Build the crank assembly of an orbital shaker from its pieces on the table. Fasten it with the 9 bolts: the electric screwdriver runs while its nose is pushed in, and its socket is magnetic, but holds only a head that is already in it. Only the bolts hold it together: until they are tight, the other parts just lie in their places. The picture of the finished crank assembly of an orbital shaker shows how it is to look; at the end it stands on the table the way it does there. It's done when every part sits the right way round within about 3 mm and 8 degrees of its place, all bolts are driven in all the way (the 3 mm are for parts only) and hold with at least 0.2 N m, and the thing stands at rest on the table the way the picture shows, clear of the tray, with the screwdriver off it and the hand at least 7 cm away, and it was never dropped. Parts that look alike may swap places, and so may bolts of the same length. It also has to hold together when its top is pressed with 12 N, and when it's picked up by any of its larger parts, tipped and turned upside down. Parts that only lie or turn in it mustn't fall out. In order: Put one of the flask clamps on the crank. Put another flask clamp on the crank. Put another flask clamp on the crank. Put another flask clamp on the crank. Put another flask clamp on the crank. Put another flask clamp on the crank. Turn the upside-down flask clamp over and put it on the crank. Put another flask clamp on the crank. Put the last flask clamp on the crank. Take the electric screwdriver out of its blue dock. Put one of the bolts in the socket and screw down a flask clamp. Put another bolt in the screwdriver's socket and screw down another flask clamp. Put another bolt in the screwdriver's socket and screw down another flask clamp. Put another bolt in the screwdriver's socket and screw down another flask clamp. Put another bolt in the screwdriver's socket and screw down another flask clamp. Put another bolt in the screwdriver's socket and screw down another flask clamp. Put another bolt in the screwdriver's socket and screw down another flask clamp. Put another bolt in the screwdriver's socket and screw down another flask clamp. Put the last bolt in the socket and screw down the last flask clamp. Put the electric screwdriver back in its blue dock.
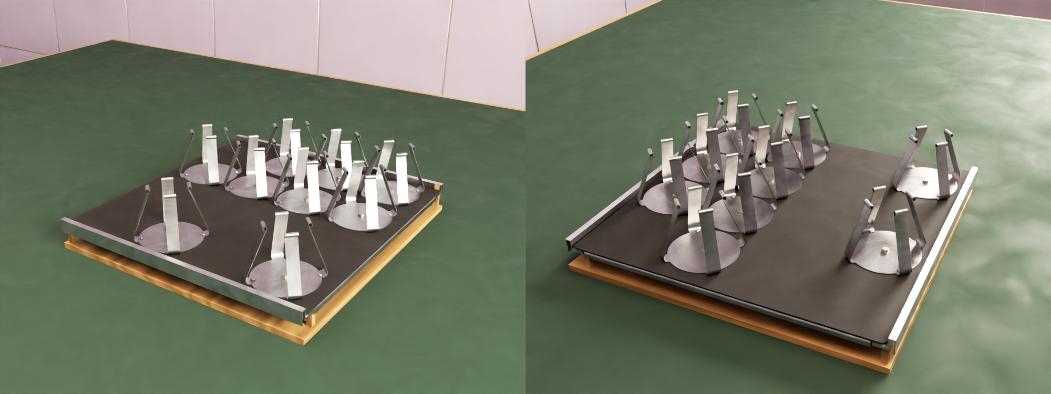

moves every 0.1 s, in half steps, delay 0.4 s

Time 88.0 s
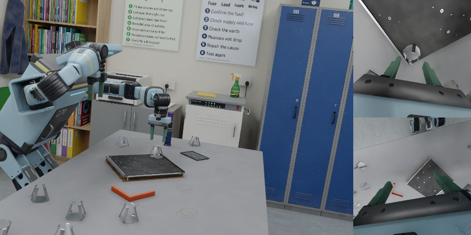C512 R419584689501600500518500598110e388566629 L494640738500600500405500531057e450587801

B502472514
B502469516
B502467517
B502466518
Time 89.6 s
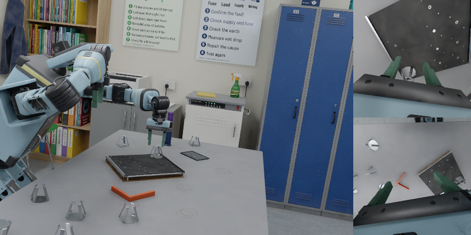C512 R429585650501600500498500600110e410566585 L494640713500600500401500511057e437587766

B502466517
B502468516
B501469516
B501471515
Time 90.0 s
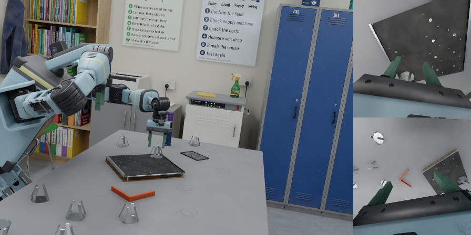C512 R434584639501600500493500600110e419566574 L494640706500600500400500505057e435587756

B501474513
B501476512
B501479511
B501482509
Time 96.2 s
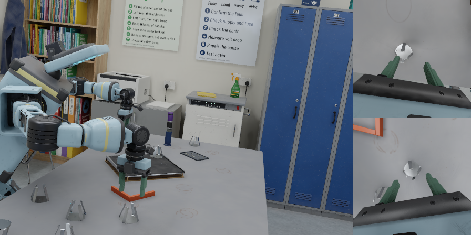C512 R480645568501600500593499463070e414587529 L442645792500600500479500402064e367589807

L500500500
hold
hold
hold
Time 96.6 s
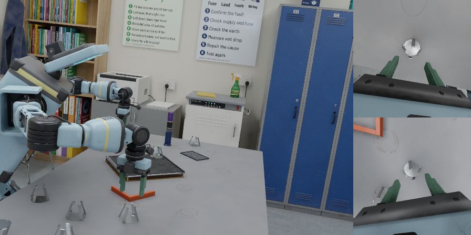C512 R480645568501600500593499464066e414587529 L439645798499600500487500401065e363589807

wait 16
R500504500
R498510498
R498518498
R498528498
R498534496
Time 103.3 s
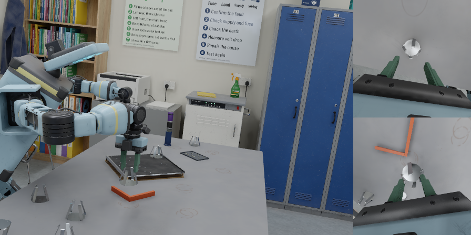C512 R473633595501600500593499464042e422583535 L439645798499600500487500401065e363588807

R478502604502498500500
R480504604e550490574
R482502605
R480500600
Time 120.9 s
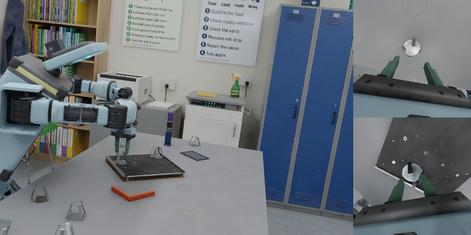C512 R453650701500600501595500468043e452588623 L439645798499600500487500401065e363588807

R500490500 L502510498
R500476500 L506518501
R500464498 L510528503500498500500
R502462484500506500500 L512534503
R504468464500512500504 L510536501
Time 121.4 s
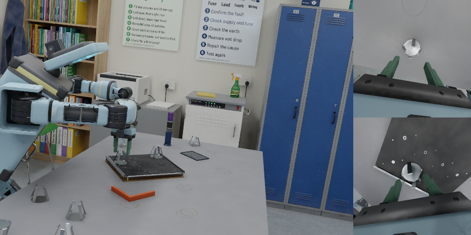C512 R453650700500600500595500468057e452588623 L439646798499600500487500401065e363588807

R507478440500520500500 L508532499
R510490417500526500497 L506524501
R509498402500530502500 L502516500
R508502398500532502500 L500510500
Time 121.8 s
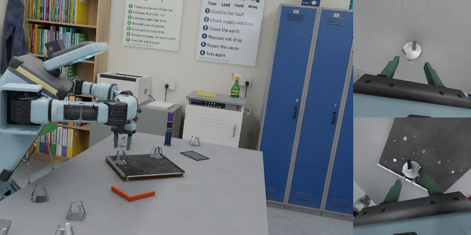C512 R453644699500600500594500467057e453585622 L441651798499600500488500401065e365589807

R508502398500534500500 L500506500
R510502398498534500500e491492402
R512504397498532502500
R512504395500532502500
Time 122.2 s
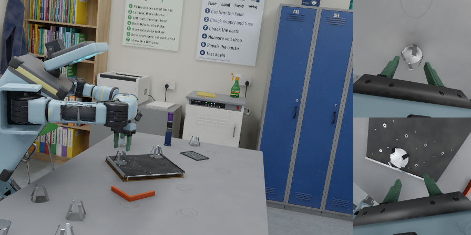C512 R455641682500600501587500450058e455583605 L442657798499600500488500401065e367591806

R510504394500532500505
R510498398498532500500
R512496401498534500497
R511496403500534500500e454494414
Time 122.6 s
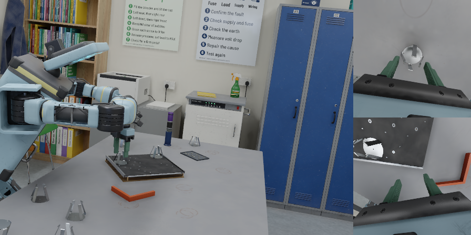C512 R457641660501600501572500430058e453582583 L442657798499600500488500401065e367591806

R512500399500532500500
R510504400500532502500
R510504400498532502500
R512504397498534500500
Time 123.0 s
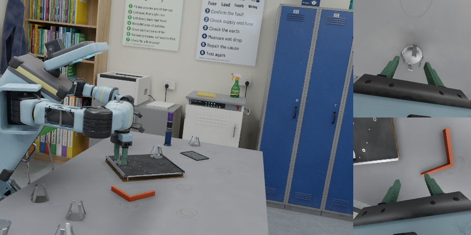C512 R459641638501600501552500415060e446583562 L442657798499600500488500401065e367591806

R514504395500534500505e431500434
R514504395500532500500 Le502496500
R516502397498532500500
R518500397498532500500
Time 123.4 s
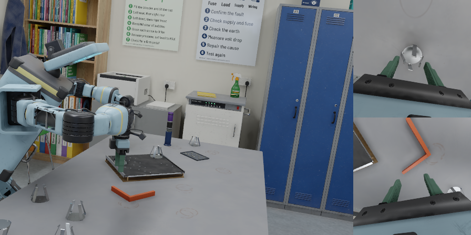C512 R461642616500600501530500405060e433584544 L442657798499600500488500401065e367591806

R514502397500532500500
R512500399500532500500
R510500398498534500503
R512500399498534500500
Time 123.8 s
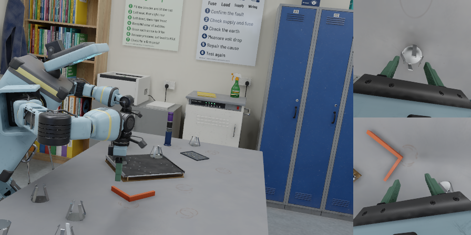C512 R464642594501600500505500400065e418584532 L442657798500600500488500401065e367591806

R512502395500532500497
R509506392500532500500
R506506394498532500500
R508504396498532500500
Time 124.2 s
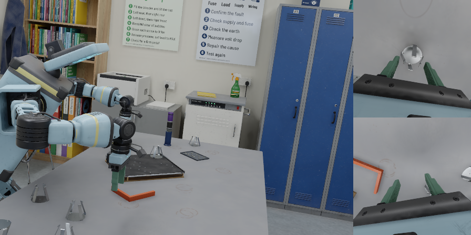C512 R467643571500600500480500402066e405586524 L442657798499600500488500401065e367591806

R510504396500532500500
R512504395500534500500
R514502395498534500500
R514502397498532500505
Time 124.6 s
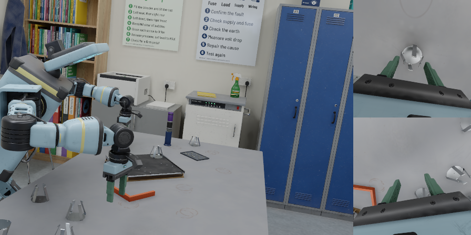C512 R469643548500600500457500410063e396586521 L442657798499600500488500401065e367591806

R514502397498532500500
R514504395498532498497
R511504403498530498500e527494509
R506504416498528500500
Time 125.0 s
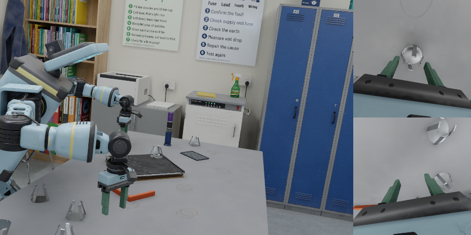C512 R471644525500600500436500423063e394587521 L442657798499600500488500401065e367591806

R505504438498522500500
R505504460498514500500
R505502478
R501500492500502500500
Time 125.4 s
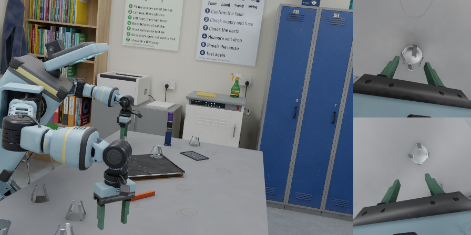C512 R473645506500600500421501438065e399586522 L442657798499600500488500401065e367590806

hold
hold
hold
hold
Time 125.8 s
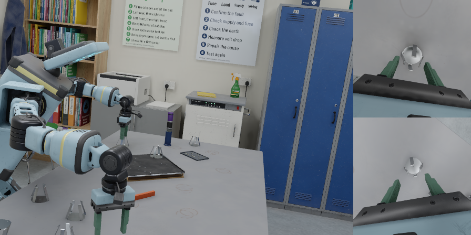C512 R474646493500600500413500450065e403586524 L442657798499600500488500401065e367590806

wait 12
L500500500500500500460
L500500500500500500460
L500500500500500500460
L500500500500500500460
L500500500500500500490
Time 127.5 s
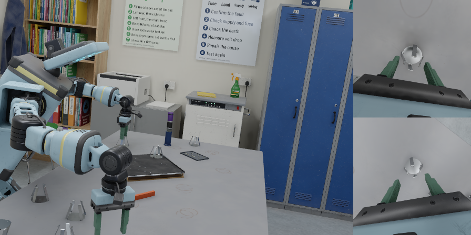C512 R474645493500600500413500450065e403586524 L442657798499600500488500401065e367590806

L500500500500500500490
L500496500500500500490
L500488500
L500474500
L500456498
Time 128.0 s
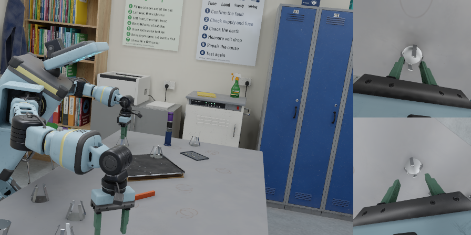C512 R474645493500600500413500450065e403586524 L442657798499600500488500401043e367590806

L500440500
L500432502
L500432496500502500500
L502438484500510500500
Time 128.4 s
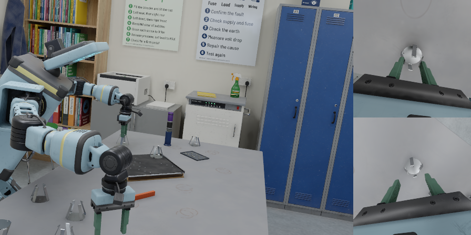C512 R474645493500600500413500450065e403586524 L442654798499600500488500401043e367589806

L508452465502524502500
L513466441502538502500
R502502500 L519478422500550500500
L521488408498560500500e542490489
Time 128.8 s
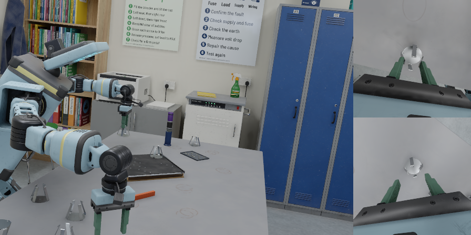C512 R474645493500600500413500450065e403586524 L442639798500600500486500401043e366586807

R500500500 L521496402500566500500
L523500402500568500500
L526502400498568500500
L526500400498566500500
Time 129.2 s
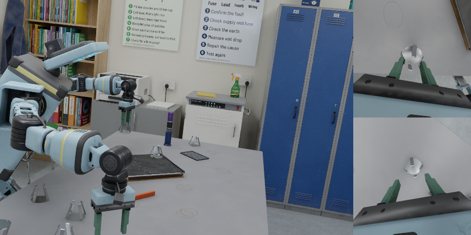C512 R474645493500600500413500450065e403586524 L445633786500600501461501408043e371585805

L528500399500566500500
L528502401500566500500e569496460
L528504399500566500500
L528502397500566500500
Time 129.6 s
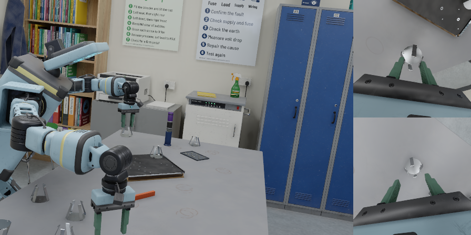C512 R474645493500600500413500450065e403587524 L451632763500600500418500443043e383584801

L525502406500562500500
L522498418498556500500
L515500439498544500500e538494464
L511500459500530500500
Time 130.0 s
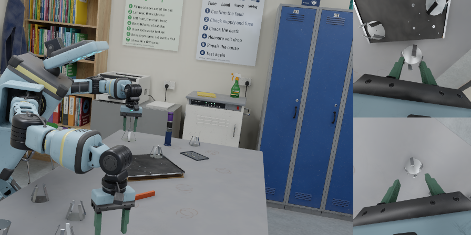C512 R474645493500600500413500450065e403586524 L456633741499600501401499489043e398583793

L505500478500516500500
L503498492
hold
L500500500
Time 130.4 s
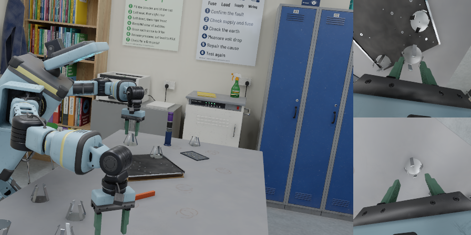C512 R474646493500600500413500450065e403586524 L461633725499600501404499527043e410583783

hold
hold
hold
hold
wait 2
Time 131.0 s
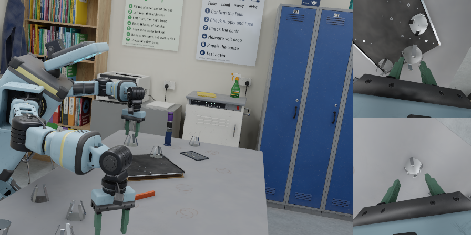C512 R474645493500600500413500450065e403587524 L461633723499600501405499531043e411583781

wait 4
L500502500
L502506500
L502514500
L504524500
L506536501
L506546501
L504548500
L502544502
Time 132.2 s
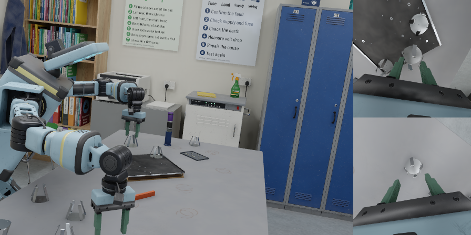C512 R474645493500600500413500450065e403587524 L461634723499600501405499531043e411584781

L500532502
L500520500
L500510500
L500504500
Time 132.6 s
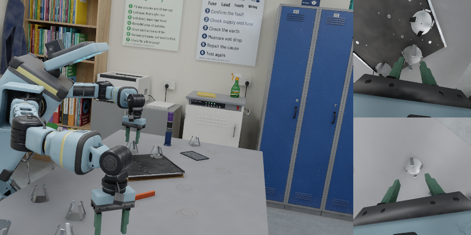C512 R474645493500600500413500450065e403587524 L462643723499600501405499531043e412588780

hold
hold
hold
hold
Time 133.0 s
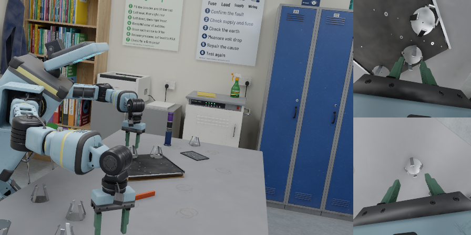C512 R474645493500600500413500450065e403587524 L462648723499600501405499531043e412591780

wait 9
L498500500
L498502500
L498504500
L498504500
L498506502
L500506502
L500506500
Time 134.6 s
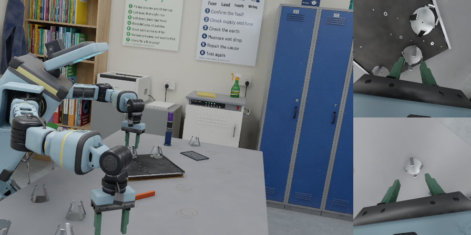C512 R474645493500600500413500450065e403587524 L462649723499600501405499531043e412591780

hold
hold
hold
hold
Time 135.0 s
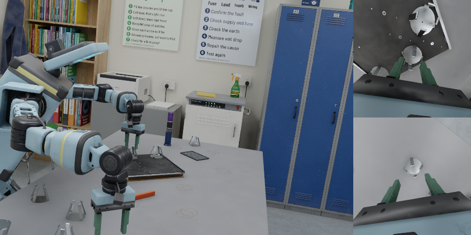C512 R474645493500600500413500450065e403587524 L462650723499600500405499531043e411592781

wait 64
L500500500500500500515
hold
hold
hold
hold
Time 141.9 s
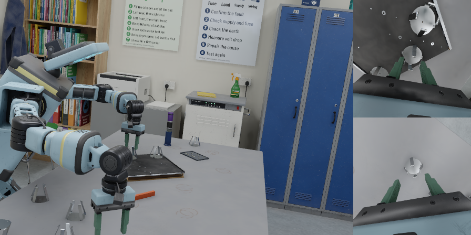C512 R474645493500600500413500450065e403587524 L462650723499600501405499531043e411592780

R500504498 L500496500
R498512496 L500490498
R496520496 L500480498
R497526494 L500470500
R495534493 L500466500
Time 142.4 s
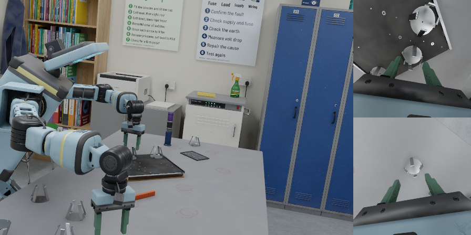C512 R474646493500600500413500450065e403587524 L462650723499600501405499531058e411592780

R495540493 L500466500
R495534495 L500474500
R498526498 L500482500
R500516502 L500490500
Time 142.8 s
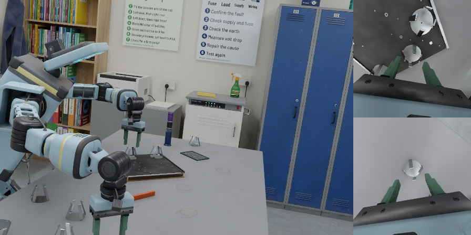C512 R473650492500600500413500450065e404588524 L462645723499600501405499531058e412590780

R500510502
hold
hold
hold
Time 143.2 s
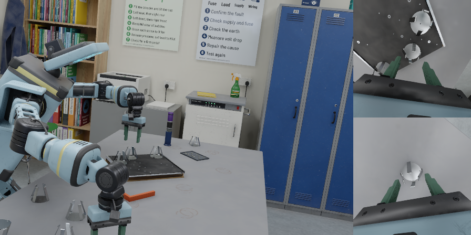C512 R472657491500600500413500450065e404589524 L462640723499600501405499531058e412587780

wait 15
R500500500498500500460
R500500500498500500460
R500500500500500500460
R500500500500500500460
R500500500500500500490
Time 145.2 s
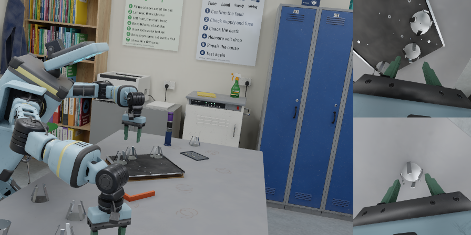C512 R472658491500600500413500450065e404590524 L462640723499600501405499531058e412587780

R500500500500500500490
R500498500500500500490 L500498504
R500490500 L496496514
R502476500 L493490529
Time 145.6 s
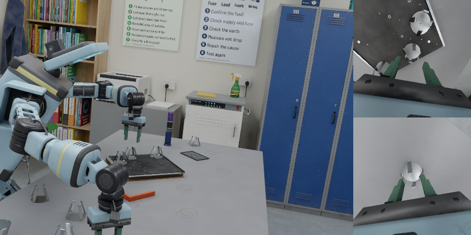C512 R472658491500600499413500450042e404589524 L462640723499600501405499531058e412587780

R502458502 L486486551e466488532
R502444502 L482482568
R502430502 L476478582
R501430508 L473476590500500500500
R502436518502496500500 L475470594
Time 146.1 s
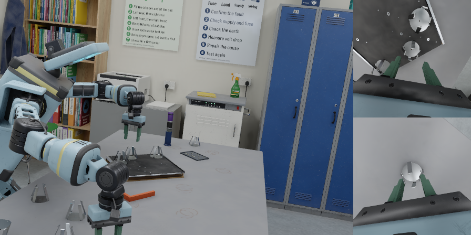C512 R473655491501600499413500450042e403589524 L461639726499600501405499531058e410587783

R500450532502488500500 L475472592
R498466554500480500500 L480474582
R497480574500476500500 L484478569
R500490591500470502500 L488482547
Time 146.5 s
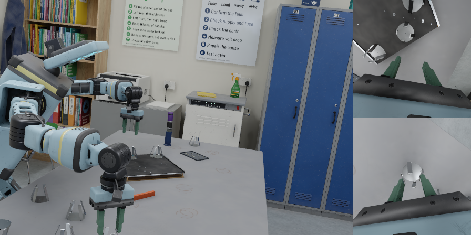C512 R473641492501600499413500450042e402585523 L457634743500600500405499531058e398584792

R501498599502468502500 L495488526
R502504603502466500500 L499496512
R502504605502466500500 L500500502500500500500
R502502605502466500500
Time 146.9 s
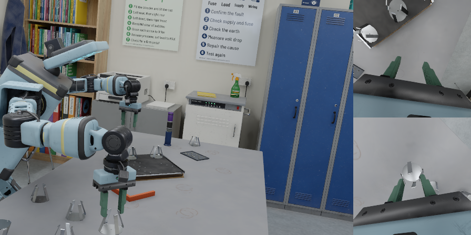C512 R473633503501600499420500439042e398584522 L452629761500600500405500531058e387583799

R502502605502466500500 L500500500
R502502607500466500500
R502502607500466500500
R504500605502466500500
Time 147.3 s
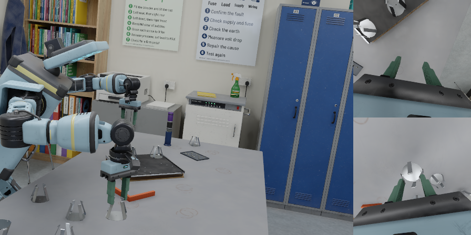C512 R473633525501600499438500422042e397584521 L451627764500600500405500531058e384583800

R504498603502466500500e540498517
R502496603500466500500
R500496603500466500500
R500500601500466502500e551496528
